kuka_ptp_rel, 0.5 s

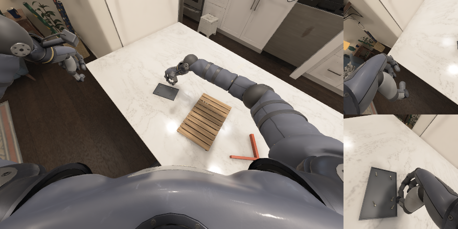R joints 62 20 -73 70 66 -50 5, 627 -4 44, -7 7 -99, 73 69 0, 0, tips 18 41 105, 19 54 107, 6 45 63, -10 43 56, -22 42 51. L joints 45 67 -24 128 58 -98 53, 470 331 273, 0 0 -100, -98 -21 0, 18, tips 17 -24 106, 17 -70 108, 6 -44 74, -10 -40 66, -22 -39 59. Torso joints 665. Base. Camera 114 -1 597, 47 -1 -89, -2 -100 0

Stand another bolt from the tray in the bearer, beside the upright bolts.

R: PTP_REL {A1 0.00, A2 9.31, A3 2.27, A4 -0.04, A5 21.23, A6 -5.38, A7 -51.00}
R: GRIP(0.4)
L: PTP_REL {A1 0.15, A2 0.03, A3 0.08, A4 0.00, A5 0.16, A6 -0.13, A7 -0.03}
SET_torso({t1 -1.1})
